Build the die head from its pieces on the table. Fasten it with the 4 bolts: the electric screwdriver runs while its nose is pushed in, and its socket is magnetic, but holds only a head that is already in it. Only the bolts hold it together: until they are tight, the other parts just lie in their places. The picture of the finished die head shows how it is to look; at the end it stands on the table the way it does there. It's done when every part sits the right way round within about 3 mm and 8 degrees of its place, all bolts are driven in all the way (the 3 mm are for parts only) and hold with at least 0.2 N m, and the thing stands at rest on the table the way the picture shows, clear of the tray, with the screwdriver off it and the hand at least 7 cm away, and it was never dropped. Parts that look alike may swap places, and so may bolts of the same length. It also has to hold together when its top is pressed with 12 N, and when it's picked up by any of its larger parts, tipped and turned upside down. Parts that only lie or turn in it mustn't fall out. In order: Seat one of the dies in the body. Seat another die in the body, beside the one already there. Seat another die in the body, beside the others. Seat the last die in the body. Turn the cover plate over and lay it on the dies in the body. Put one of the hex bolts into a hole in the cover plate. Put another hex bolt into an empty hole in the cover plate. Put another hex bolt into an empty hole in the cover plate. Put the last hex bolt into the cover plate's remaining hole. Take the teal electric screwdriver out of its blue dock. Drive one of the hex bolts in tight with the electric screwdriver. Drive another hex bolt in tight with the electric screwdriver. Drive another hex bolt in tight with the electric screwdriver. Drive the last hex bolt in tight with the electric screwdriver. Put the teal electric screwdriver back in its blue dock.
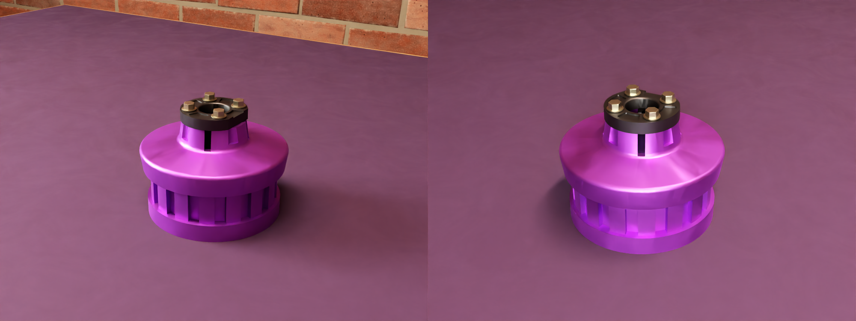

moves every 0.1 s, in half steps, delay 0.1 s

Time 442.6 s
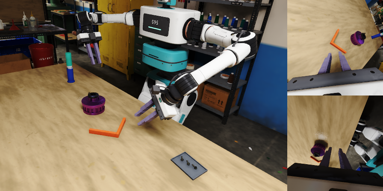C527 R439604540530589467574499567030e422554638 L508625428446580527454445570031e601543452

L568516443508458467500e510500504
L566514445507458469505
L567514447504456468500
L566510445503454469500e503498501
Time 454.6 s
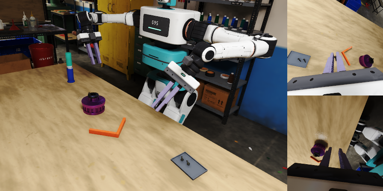C527 R439604540530589467574499567030e422554638 L514601423437575482429453553011e625547464

L419496573480536525500
L418494574481536527500
L418496574481536527500e468490478
Re500504500 L420498575480536525500
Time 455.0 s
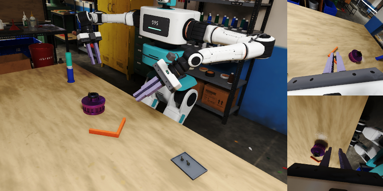C527 R439604540530589467574499567030e422553638 L495600439420559492457452576011e620546461

L420496575480536525500e447492470
Re500506500 L422498574481534523500
L432500566483530522500e442510474
L439508559484528519500
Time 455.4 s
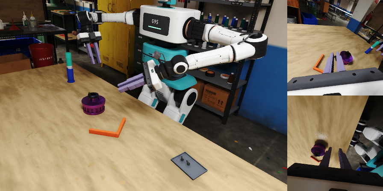C527 R439604540530589467574500567030e422554638 L477599455410543507488460591011e608547455

L441506558484528519500
L441514562484530519500e454578493
L439514563483530522500
L434518567480532525500
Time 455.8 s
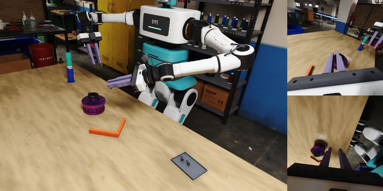C527 R439604540530589467574499567030e422554638 L463601468408531523514471595011e597563453

L435524569480534525500
L436526567479534523500
L443528562481530523500
L457530548487522516500
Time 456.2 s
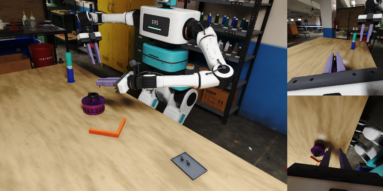C527 R439604540530589467574499567030e422554638 L450605482411521541539488591011e585581457

R500500500 L471532531491514510500
L486532514
L495528504498502501500
hold
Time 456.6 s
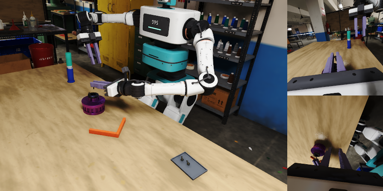C527 R439604540530589467574499567030e422554638 L443613489415516550551498586011e575592463

L500504500
hold
hold
hold
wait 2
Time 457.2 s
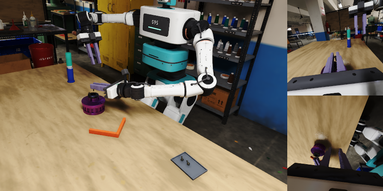C527 R439604540530589467574499567030e422554638 L443614489415516550551498586011e575592463

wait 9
L500500500498500501500
L499502498496500501500
L500504496497500503500
L499506498
L500508500
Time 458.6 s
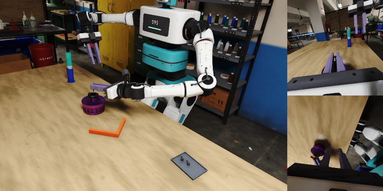C527 R439604540530589467574499567030e422554638 L443614489415516550551501586011e575592463

L500508500
L500506500
L500504500
L500504500
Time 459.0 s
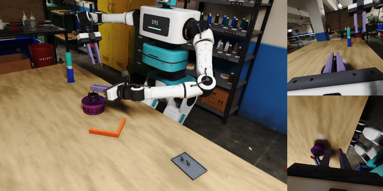C527 R439604540530589467574499567030e422554638 L443616489415516550551501586011e575594464

L500504500
L500504500
hold
hold
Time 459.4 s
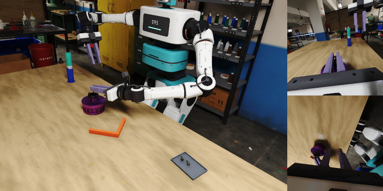C527 R439604540530589467574499567030e422554638 L443617489415516550551501586011e574594465

hold
hold
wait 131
L500504500
L501508502
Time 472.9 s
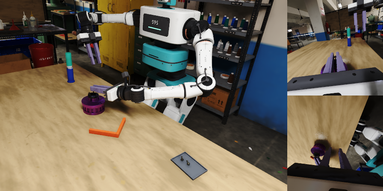C527 R439604540530589467574499567030e422554638 L443617489415516550551501586011e574594465

L500508500
L502508499
L502508499
L500508500499500498514
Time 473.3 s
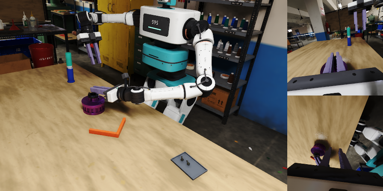C527 R439604540530589467574499567030e422554638 L443618489415515550551501586011e574595466

L500504500499500498504
hold
hold
hold
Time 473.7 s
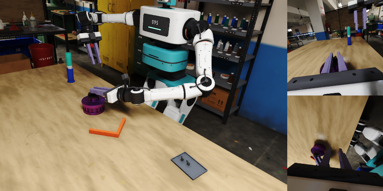C527 R439604540530589467574499567030e422554638 L443619489415516550551501586015e574595465

hold
hold
hold
L502498499500500500504
L502492499e503492490
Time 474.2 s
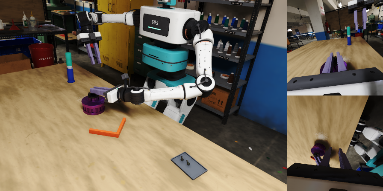C527 R439604540530589467574499567030e422554638 L443619489415516550551501586015e574595465

L500484500
L500482500
L500480500
L501476497500500500497
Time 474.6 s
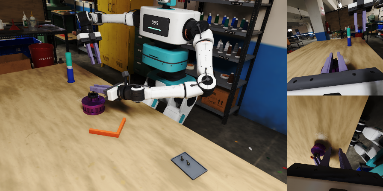C527 R439604540530589467574499567030e422554638 L443616489415516550551501586019e575593463

L508472493501500497500
L526478474504498488500
L545490456507498475500
L560504446510496466503
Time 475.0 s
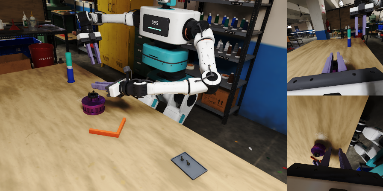C527 R439604540530589467574499567030e422554638 L448611483416523549549493587016e580584458

L571512439510494461504
L575516433512492461500
L575518433512490461500
L575520433511486459500
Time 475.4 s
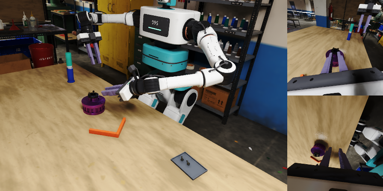C527 R439604540530589467574499567030e422554638 L463614471422541547540474588020e587574454

L576518433511482459503
L575516429510480460500
L574518427509478458500
L573520430507474458500e521460498
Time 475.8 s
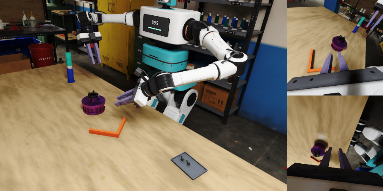C527 R439604540530589467574499567030e422554638 L480618455431560541516457589023e596563452

L574520432508472460503
L573518434507470463500
L571520435507466463500
L571518435506464465500
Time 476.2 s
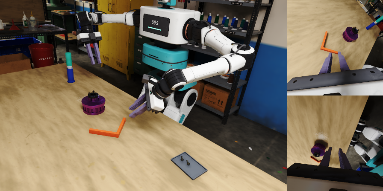C527 R439604540530589467574499567030e422554638 L499623438445578529477452585026e602555453

L572516437506464465500
L573516434504462466500
L570516433502458467505
L570516433503456469500
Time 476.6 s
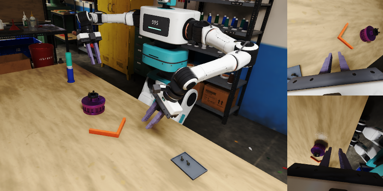C527 R439604540530589467574499567030e422554638 L516627424460590518442460571026e604553453

L570512433501456471500
L571514435501456471500
L571514435500454472500
L570512438498452473497e490490496
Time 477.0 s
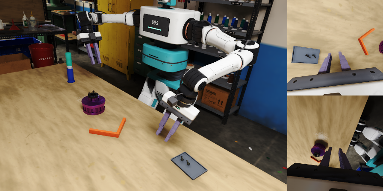C527 R439604540530589467574499567030e422554638 L532630409476597508414474544031e604552453

Re500502500 L571510439498450473500
L569510440499450475500e483496494
L565512442497452475507
L551516456494462481500
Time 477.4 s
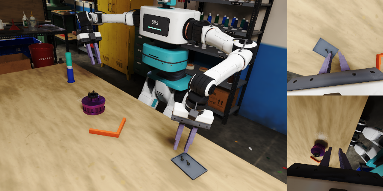C527 R439603540530589467574500567030e422553638 L548632396493600501401493508028e600551452

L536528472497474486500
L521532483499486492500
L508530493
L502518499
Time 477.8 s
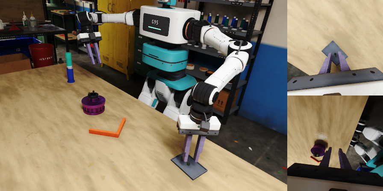C527 R439604540530589467574499567030e422553638 L553637393500600500400500495028e597552451

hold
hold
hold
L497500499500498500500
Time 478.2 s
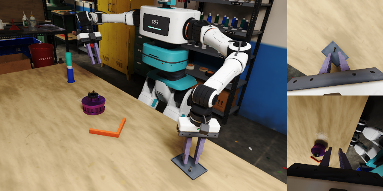C527 R439604540530589467574499567030e422553638 L553639393500600499400500495028e597553451

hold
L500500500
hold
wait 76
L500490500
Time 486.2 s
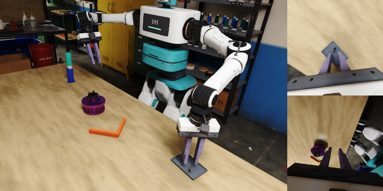C527 R439604540530589467574499567030e422553638 L553639392500600499400500494028e596553451

L499474503500502500500
L492470512500510500500
L479476523500522500500
L476496525500524500500
